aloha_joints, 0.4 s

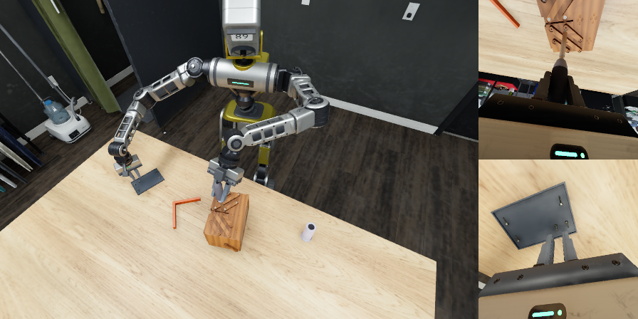R joints 47 59 -55 67 -108 79 -44, 463 -471 42, 0 0 -100, 73 -68 0, 17. L joints 105 21 -102 81 -99 62 -133, 603 46 297, 52 -17 -84, 30 95 0, 29. Torso joints 425. Base. Camera 969 240 1000, -60 -18 -78, -25 97 -3
[1.829, 0.375, -1.777, 1.421, -1.732, 1.079, -2.321, 0.26, 0.822, 1.030, -0.969, 1.172, -1.877, 1.373, -0.768, 0.15, 0.425, 0.000, 0.000, 0.000]

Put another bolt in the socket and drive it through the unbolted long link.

[1.830, 0.376, -1.777, 1.422, -1.732, 1.079, -2.321, 0.18, 0.813, 1.023, -0.971, 1.165, -1.881, 1.358, -0.770, 0.15, 0.426, 0.000, 0.000, 0.000]
